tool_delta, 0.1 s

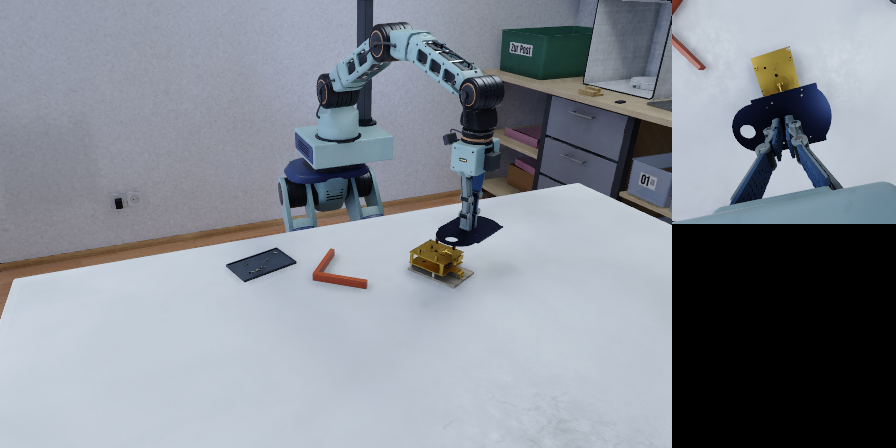R 289 503 1071, 1 100 0, 70 -1 72, 7. Base. Camera 663, 0 43 90, 100 1 0

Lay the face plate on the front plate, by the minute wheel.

R500501498500500500493 B500491500
